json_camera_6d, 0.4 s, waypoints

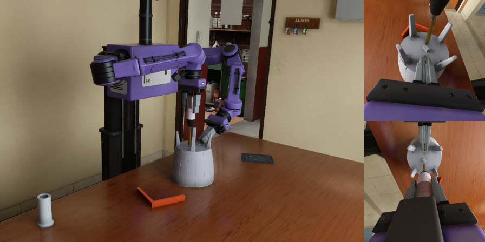R 36 -47 1433, -4 97 25, 80 19 -57, 35. L 88 76 1518, -63 67 -39, -67 -22 71, 2. Base. Camera 619, 4 -97 -26
{"right": {"position": [0.036, -0.047, 1.433], "rotation": [0.602, -0.177, 0.778, 0.797, 0.186, -0.575], "gripper": 0.035}, "left": {"position": [0.088, 0.076, 1.518], "rotation": [-0.386, -0.713, -0.585, -0.670, -0.219, 0.709], "gripper": 0.002}, "base": [0.000, 0.000, 0.000]}

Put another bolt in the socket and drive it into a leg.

{"right": {"position": [0.038, -0.078, 1.427], "rotation": [0.603, -0.176, 0.778, 0.797, 0.185, -0.575], "gripper": 0.026}, "left": {"position": [0.103, 0.054, 1.527], "rotation": [-0.388, -0.710, -0.587, -0.670, -0.220, 0.709], "gripper": 0.006}, "base": [0.000, 0.000, 0.000]}
